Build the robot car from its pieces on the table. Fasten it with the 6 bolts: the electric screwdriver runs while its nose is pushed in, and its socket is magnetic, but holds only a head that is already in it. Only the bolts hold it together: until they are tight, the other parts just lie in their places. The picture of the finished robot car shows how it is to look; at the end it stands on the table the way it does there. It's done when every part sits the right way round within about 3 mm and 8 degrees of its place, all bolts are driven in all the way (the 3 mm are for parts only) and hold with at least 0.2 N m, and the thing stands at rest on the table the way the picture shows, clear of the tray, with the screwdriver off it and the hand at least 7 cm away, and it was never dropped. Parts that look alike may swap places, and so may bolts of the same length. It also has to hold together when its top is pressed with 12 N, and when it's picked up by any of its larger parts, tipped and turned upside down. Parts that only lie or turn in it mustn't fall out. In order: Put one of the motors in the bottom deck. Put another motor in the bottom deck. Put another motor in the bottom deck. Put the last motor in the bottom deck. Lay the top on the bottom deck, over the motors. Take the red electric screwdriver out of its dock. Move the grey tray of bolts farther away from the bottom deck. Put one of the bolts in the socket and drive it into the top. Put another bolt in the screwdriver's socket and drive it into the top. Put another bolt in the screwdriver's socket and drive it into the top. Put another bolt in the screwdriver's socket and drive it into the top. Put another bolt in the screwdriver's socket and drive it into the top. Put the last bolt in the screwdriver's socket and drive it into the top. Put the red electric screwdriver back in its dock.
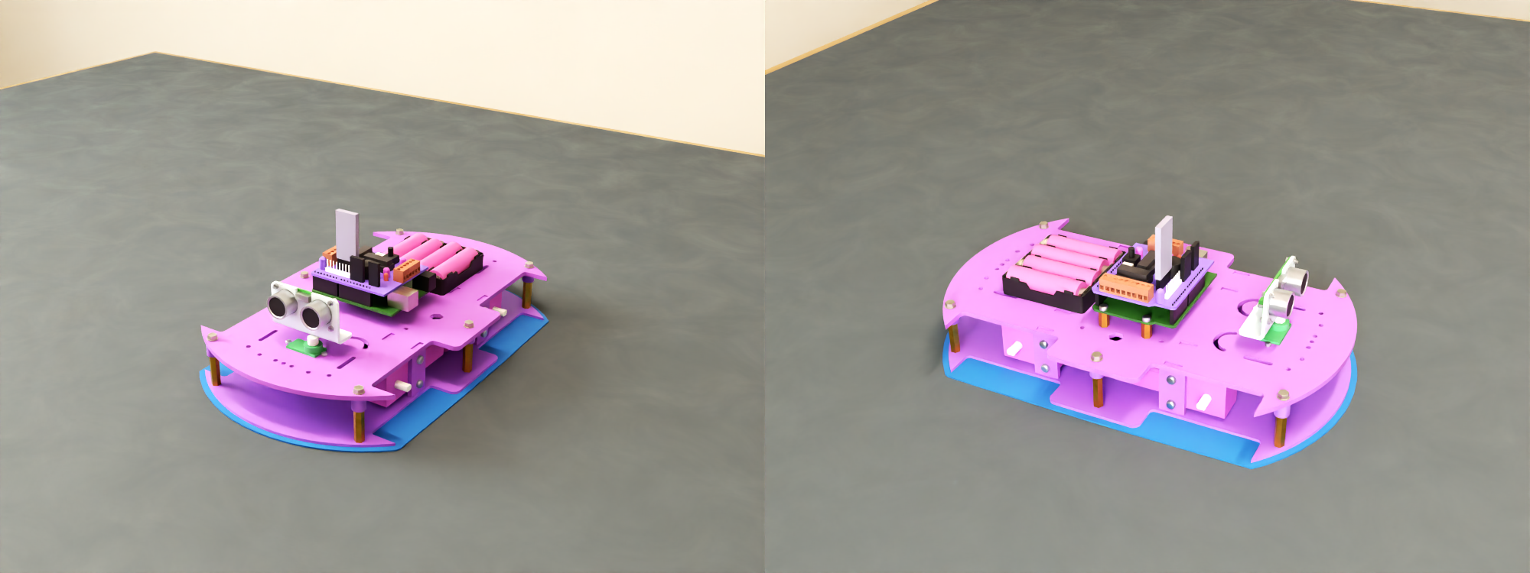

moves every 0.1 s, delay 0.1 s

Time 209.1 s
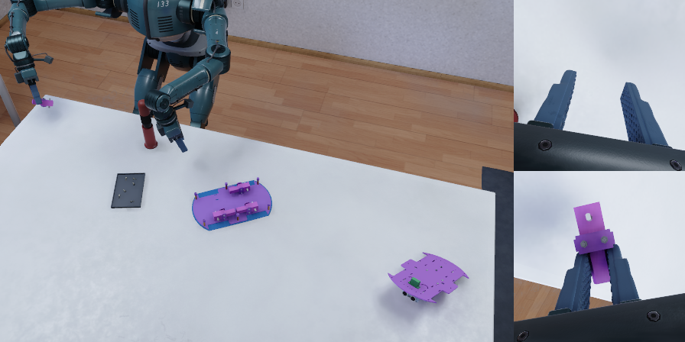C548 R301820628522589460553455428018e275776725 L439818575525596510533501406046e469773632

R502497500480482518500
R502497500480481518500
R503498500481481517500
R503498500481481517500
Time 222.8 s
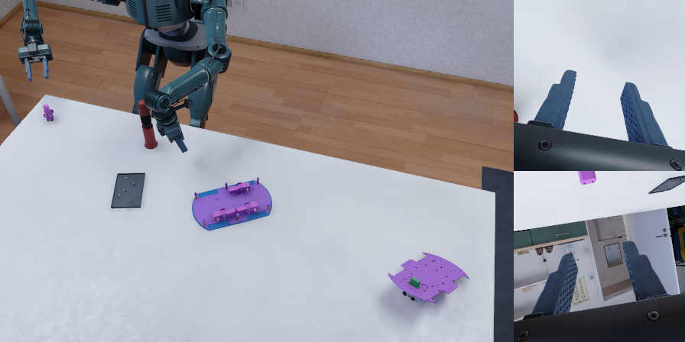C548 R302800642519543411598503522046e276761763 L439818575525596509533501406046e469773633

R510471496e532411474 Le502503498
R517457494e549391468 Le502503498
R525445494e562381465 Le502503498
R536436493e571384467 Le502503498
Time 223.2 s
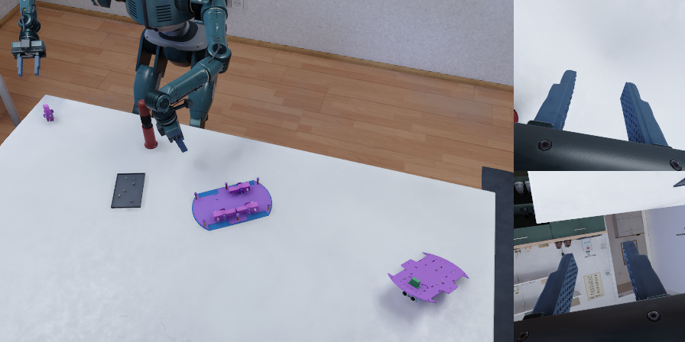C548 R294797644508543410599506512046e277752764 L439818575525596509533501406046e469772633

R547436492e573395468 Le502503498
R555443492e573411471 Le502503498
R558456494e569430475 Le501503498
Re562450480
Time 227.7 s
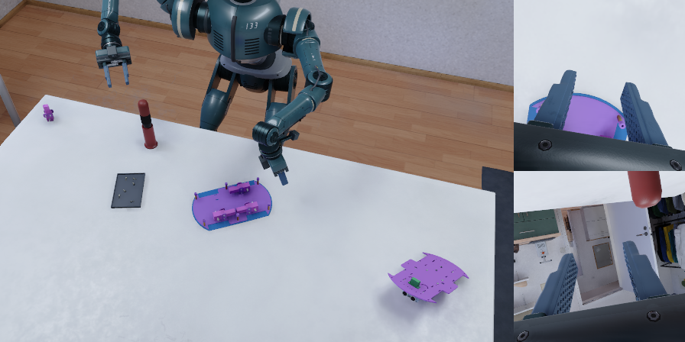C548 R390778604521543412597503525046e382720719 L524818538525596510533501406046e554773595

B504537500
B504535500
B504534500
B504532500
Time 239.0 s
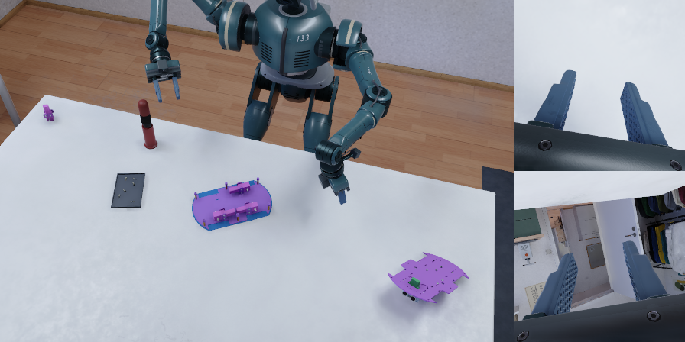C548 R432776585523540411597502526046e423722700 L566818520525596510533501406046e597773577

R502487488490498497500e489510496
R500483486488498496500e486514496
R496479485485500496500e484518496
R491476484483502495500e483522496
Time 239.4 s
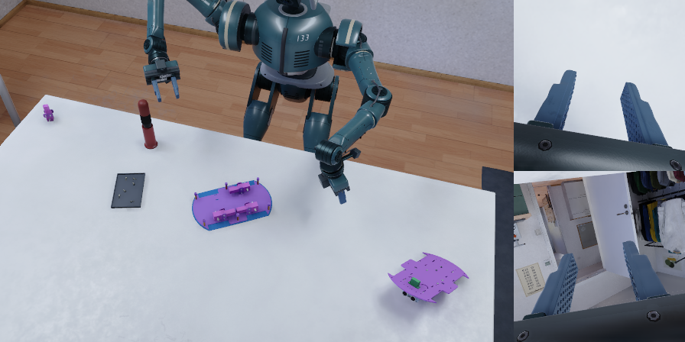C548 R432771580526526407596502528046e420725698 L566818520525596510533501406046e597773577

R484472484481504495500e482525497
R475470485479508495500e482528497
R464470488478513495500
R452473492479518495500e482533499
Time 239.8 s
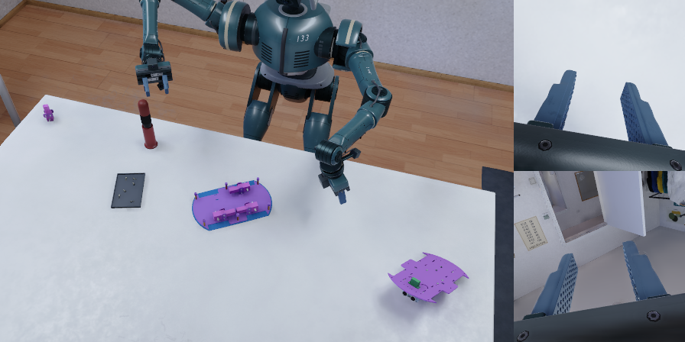C548 R422757574516493401599502516046e411738697 L566818520525596510533501406046e597773577

R440478498480522495500e483536501
R429486505483527495500e486536503
R420496513488531494500e488537505
R415507522492534493500e490536507
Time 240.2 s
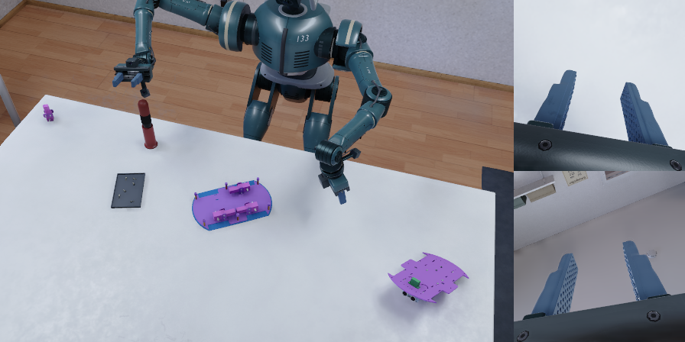C548 R397751575484471406599496484046e406749697 L566818520525596510533501406046e597773577

R412519531497536492500e493536508
R414532538503537491500e495535509
R420542545507536489500e497533511
R428550551511534487500e499530512
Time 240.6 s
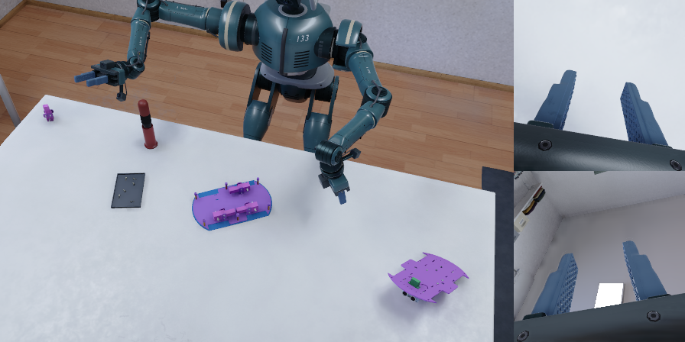C548 R358763592431477431572484433046e402768702 L566818520525596510533501406046e597773577

R437555554513531486500
R448556554515527485500
R460555552515522485500e504522512
R470553549514518485500
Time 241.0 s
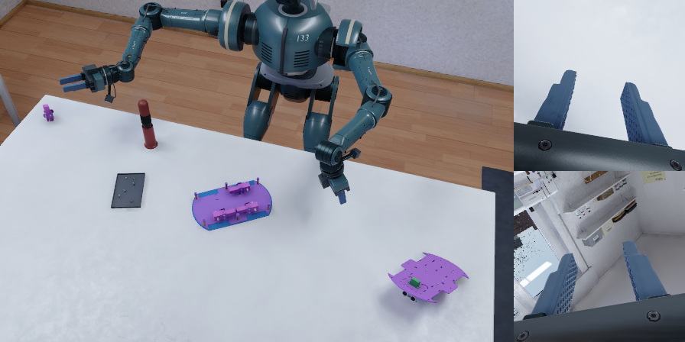C548 R336784612409502459540488409046e403777706 L566818520525596510533501406046e597773577

R478547544513515486500e504514510
R485541537512512488500
R491529528509509490500
R495520520505506493500
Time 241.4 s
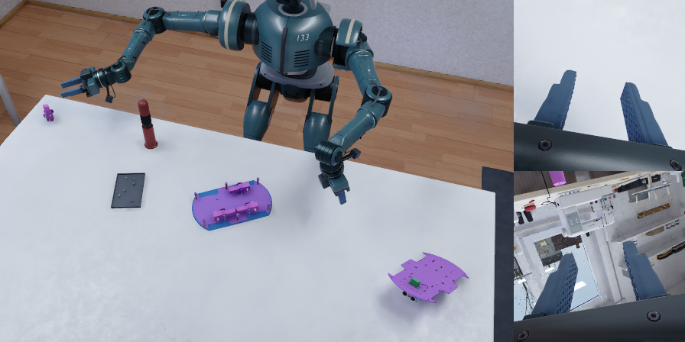C548 R328803629405526481520499402046e405785711 L566818520525596510533501406046e597773577

R498511511503503496500
R499504504
hold
hold
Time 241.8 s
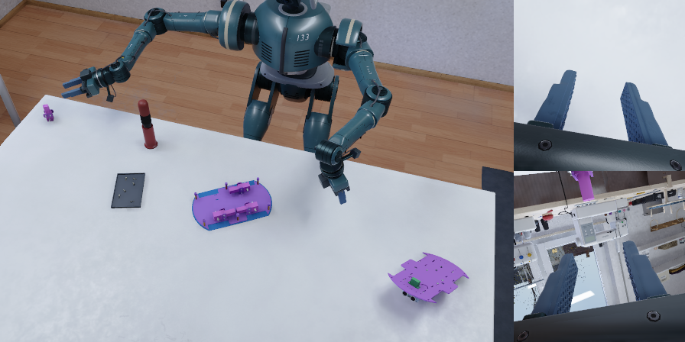C548 R327807633406532485516502401046e406787712 L566818520525596510533501406046e597773577

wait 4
R500503500
R500513500
R499523499
R496533498
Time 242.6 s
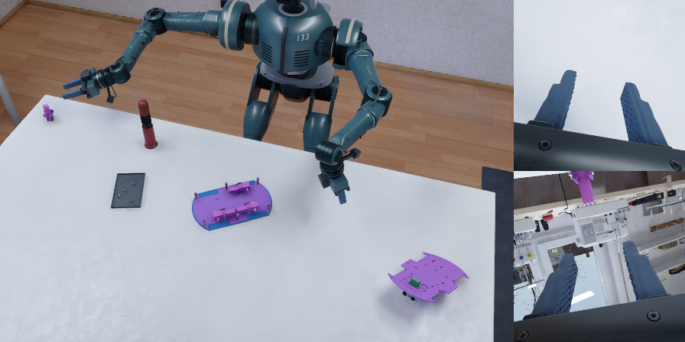C548 R327809633406531485516502401046e405786712 L566818520525596510533501406046e597773577

R492535498e490458471
R484526499e491453461
R482516497
R485509496
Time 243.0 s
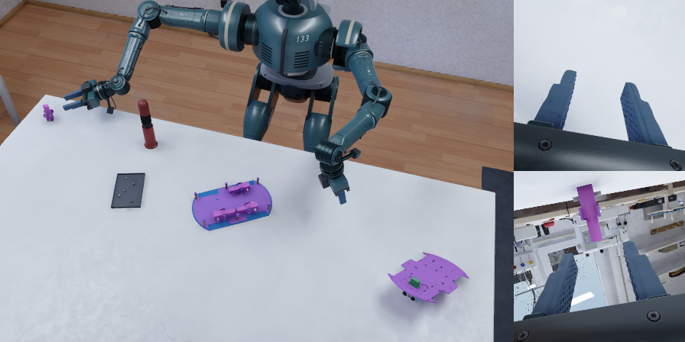C548 R323822633406531485516502401046e402772701 L566818520525596510533501406046e597774577

R491505497
R496501498
hold
hold
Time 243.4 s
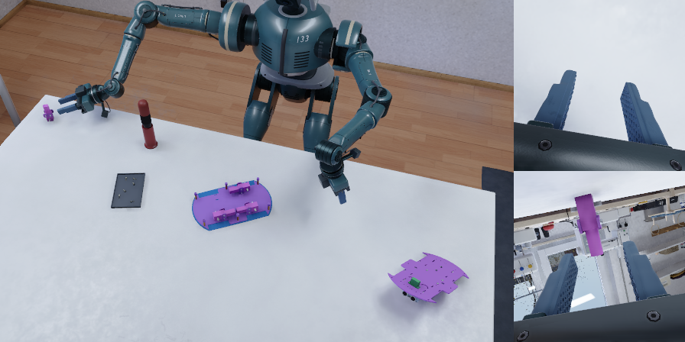C548 R319824631406531485516502401046e401768693 L566818520525596509533501406046e596774577

hold
hold
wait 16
R497501501500500500486
R486503501500501500500
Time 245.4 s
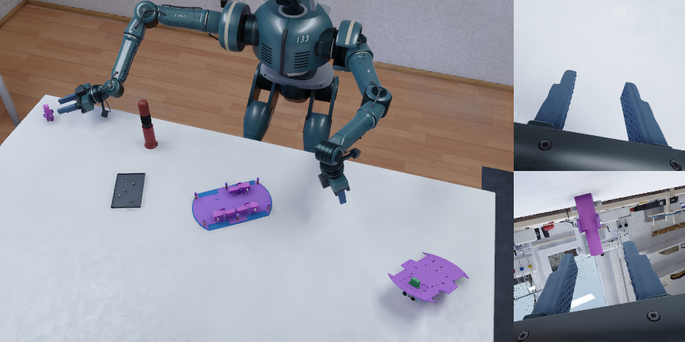C548 R319824631406531485516502401046e401768693 L566818520525596510533501406046e596774577

R476505500
R475506499
R479506500
R484506499500501499500e502497471
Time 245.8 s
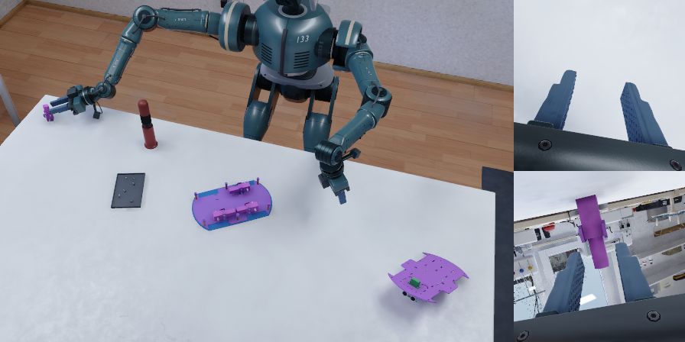C548 R310826631406531486515502401032e401767686 L566818520525596510533501406046e596774577

R488504498e504492467
R494500497499500500500
R498500500
R499500501500500500500
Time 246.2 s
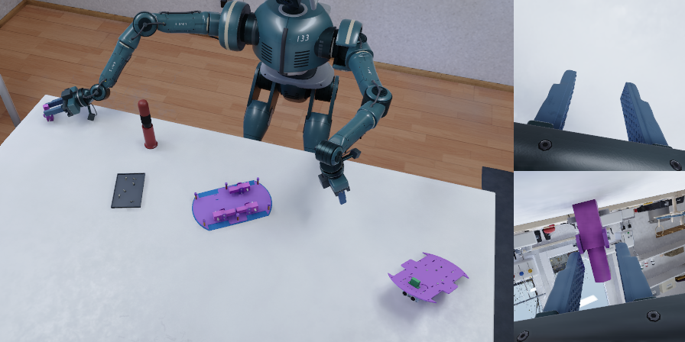C548 R305827631406532486515501401032e402766676 L566818520525596510533501406046e597773577

R500499500501500500468
hold
hold
hold
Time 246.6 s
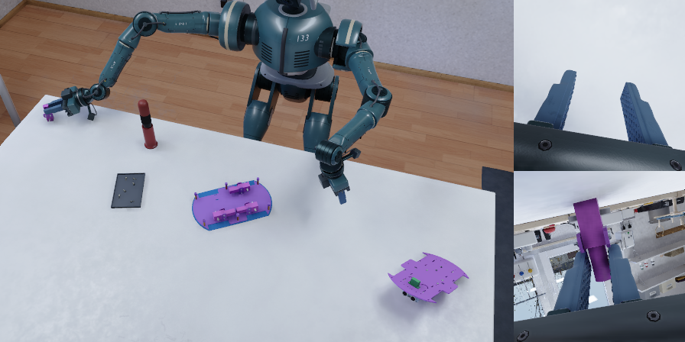C548 R305827631406532487515502401015e402766676 L566818520525596510533501406046e597773577

hold
hold
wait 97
R500492500
R500483500e501488506
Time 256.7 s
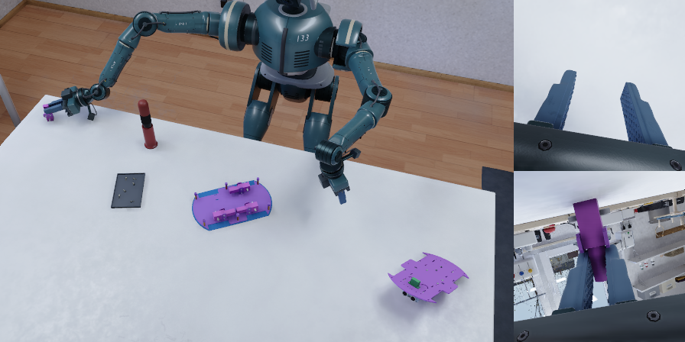C548 R305827631406532487515502401013e402766676 L566818520525596510533501406046e597773577

R500478501
R500478501
R500483501
R500488500
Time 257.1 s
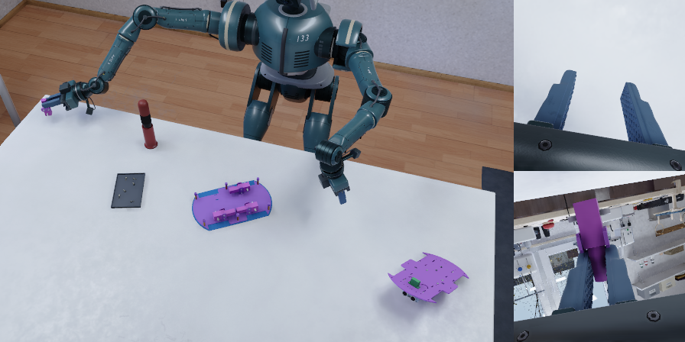C548 R305818631406532486515502401013e402760680 L566818520525596510533501406046e597773577

R500495500
hold
hold
hold
hold
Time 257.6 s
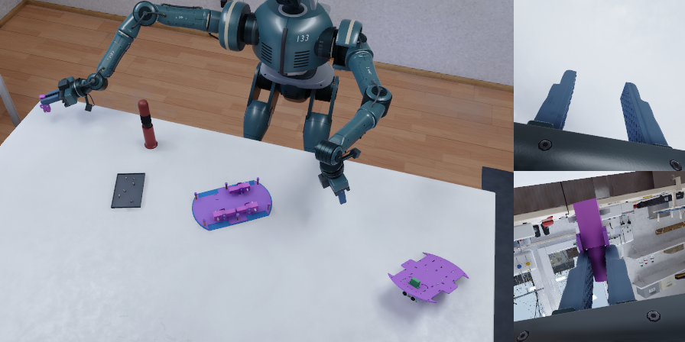C548 R305816631406532487515502401013e403759680 L566818520525596510533501406046e597773577

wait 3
R500494500
R500484500
R500474499
R500469499
R500472500
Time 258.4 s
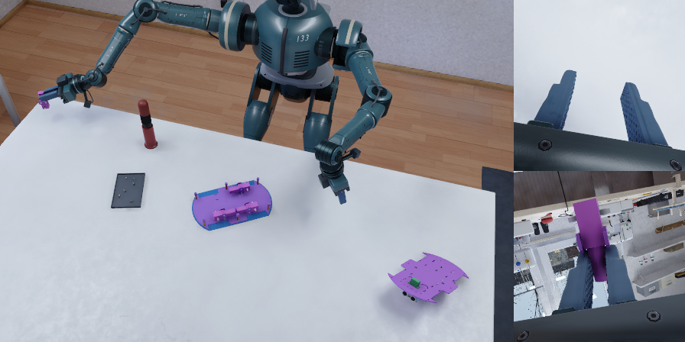C548 R305810631406532487515502401013e403756682 L566818520525596510533501406046e597773577

R500479500
R500488500
R500495500
hold
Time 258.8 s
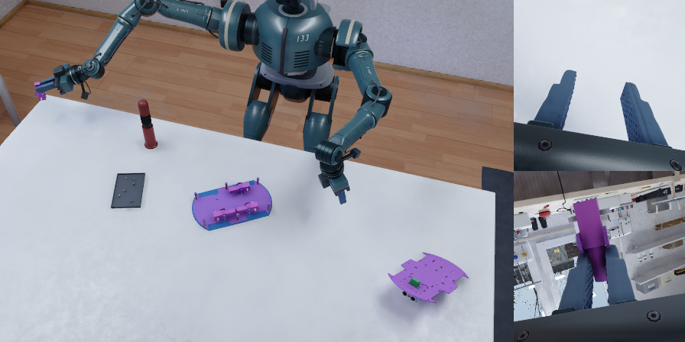C548 R305801631406532486515502401013e405750684 L566818520525596510533501406046e597773577

hold
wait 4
B507500500
B520500501
B532500501
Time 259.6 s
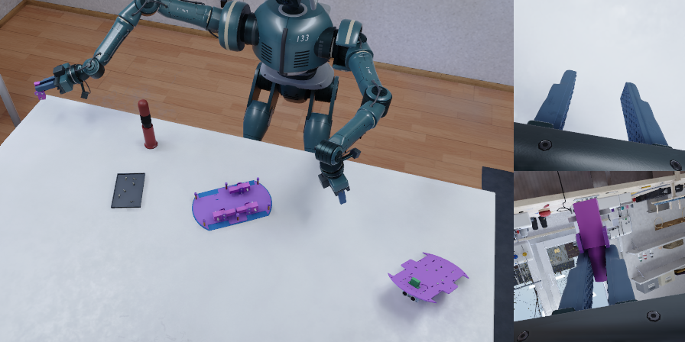C548 R305801631406532487515502401013e404750684 L566818519525596509533501406046e596773576

B533500501
B522500501
hold
R500498502
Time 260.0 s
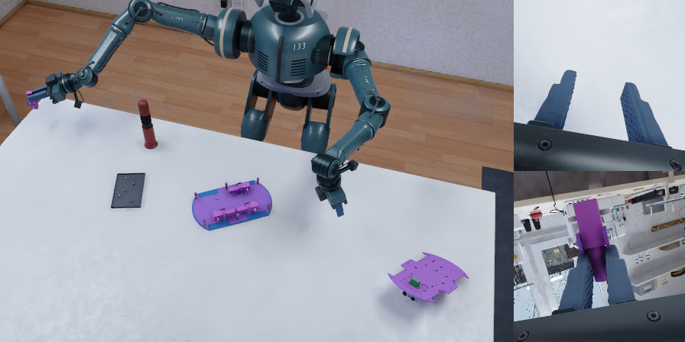C548 R302801618406532486515502401013e401750672 L563818507525596510533501406046e593773565

hold
hold
hold
hold
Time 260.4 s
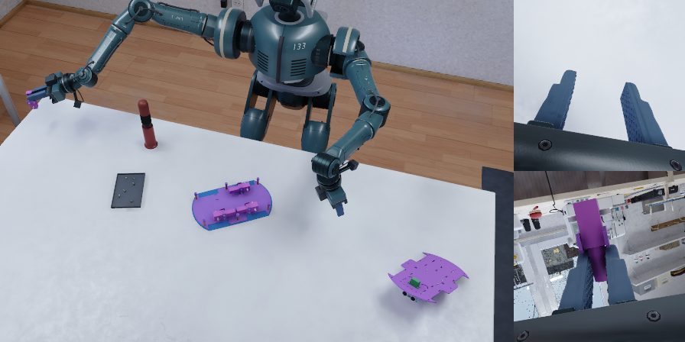C548 R302801618406532486515502401013e401750672 L563818508525596510533501406046e593773565

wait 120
R499499502
R499498505500501500500
R498496507500502500500
R497495509500502500500
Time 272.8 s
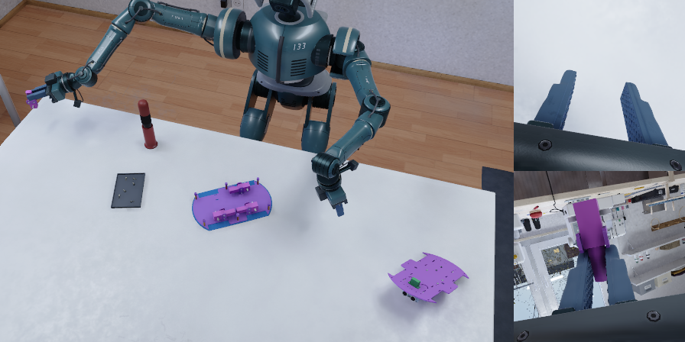C548 R301800619406532487515502401013e401750672 L563818508525596510533501406046e593773565

R496494512500503500500
R496494516500504500500
R496493518500504500500e500499511
R496493520500505500500
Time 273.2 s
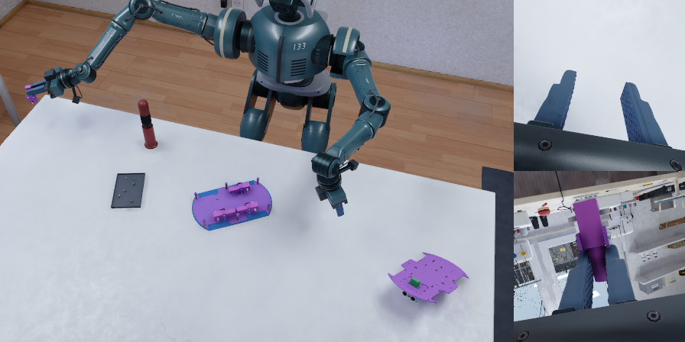C548 R300798625406532491510502400013e401749676 L563818508525596510533501406046e593773565

R496494522500506500500e500501514
R497494524500506500500
R497497526500506500500e500503517
R498498526500506501500e500505517
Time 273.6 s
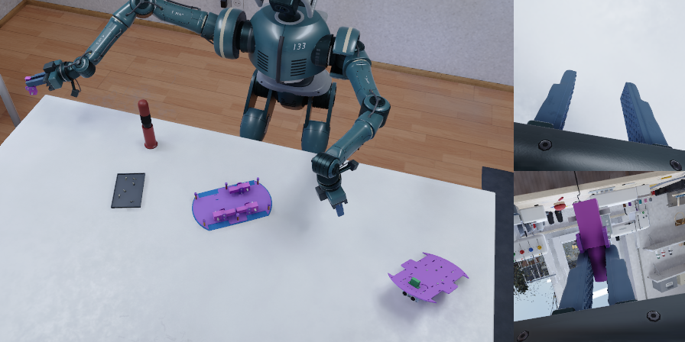C548 R299796633405532498503502400013e402749680 L563818508525596510533501406046e593773565

R499501526500507501500e499508517
R500503525500507500500e499509517
R501505523500506500500e499512517
R502508520500506500500e499514517
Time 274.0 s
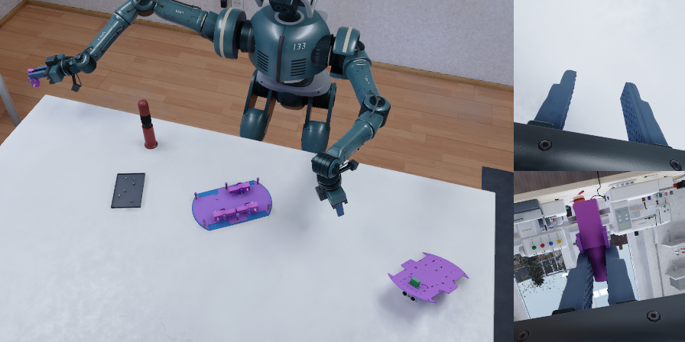C548 R298796644405532507493501400013e401751688 L563818508525596510533501406046e593773565

R504510517500506500500e499516515
R505511514500505500500e499517513
R506514511500504500500e499519512
R507514507500504500500e498519510
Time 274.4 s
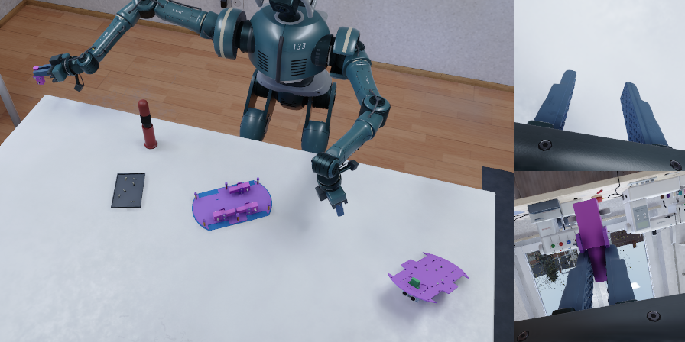C548 R300800652406532514486501401013e401758694 L563818508525596510533501406046e593774565

R509515502500503500500e498520507
R510516497501503500500
R511517492e498521501
R512514487
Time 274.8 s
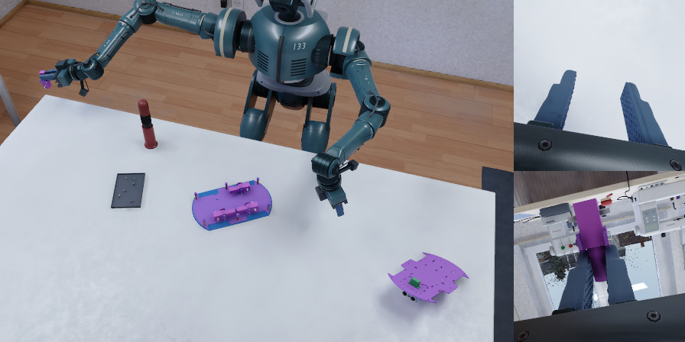C548 R303806653407532519481502402013e400766697 L563818508525596510533501406046e593774565

R514513480e498519497
R516511477500499500500
R516508472500497500500
R517502468500496500500
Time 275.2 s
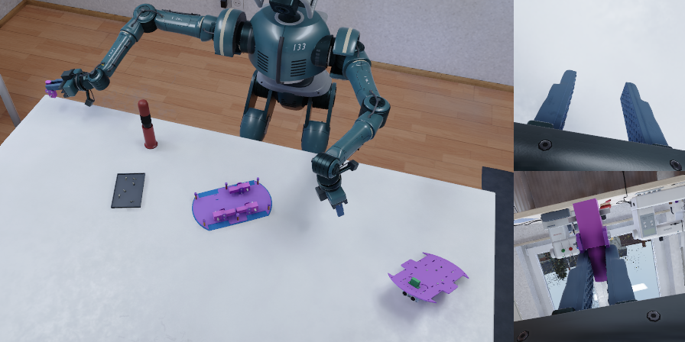C548 R309812645407532519481502402013e399774695 L563818508525596510533501406046e593774565

R518499465499496500500e497511487
R518494462500495500500e497507485
R518490461500494501500e497504485 Le500501500
R519486461500494501500
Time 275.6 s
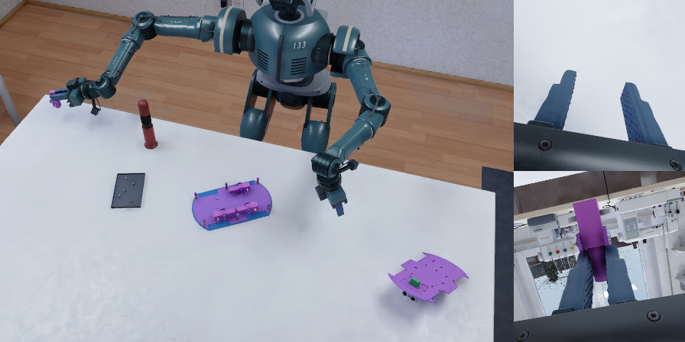C548 R316811631406532513487502401013e398778691 L563818508525596510533501406046e593772565

R519481462500494500500e497499486
R519477464500494500500
R519472465499493500500e498492487
R519471467500493500500
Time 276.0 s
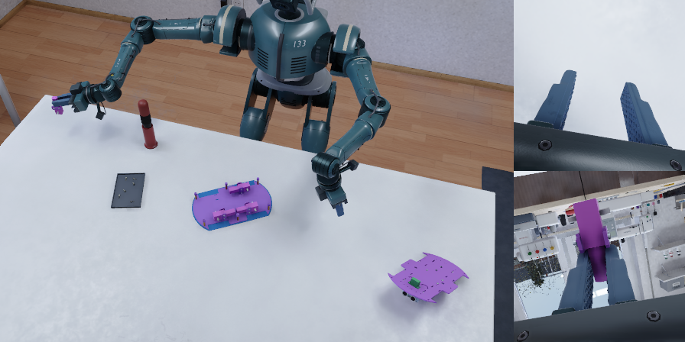C548 R324804615405532505495502400013e398779684 L563818508525596510533501406046e593773565

R518468472500494500500e498489488
R518468474500494500500 Le500504500
R517465477500495500500e499487490
R517466480500496500500e500483490 Le500502500
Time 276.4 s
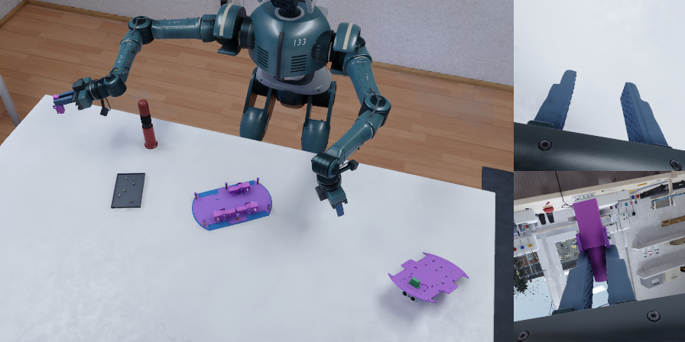C548 R332791602405532496505502400013e397776679 L563818508525596510533501406046e593773565

R516463483499496500500
R515467487500496500500e501487494
R514466489500497500500e502484494 Le500500500
R514466492500497500500e503483495
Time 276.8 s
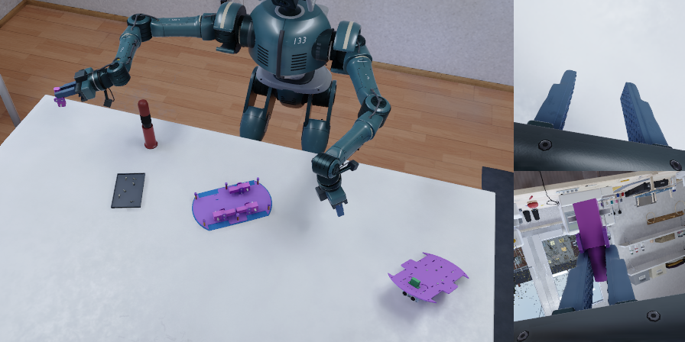C548 R339776595406532490511502401013e397770676 L563818508525596510533501406046e593773565

R513467494e503486496 Le500504500
R512465496500499500500
R512466499499499501500e504484498
R511471500
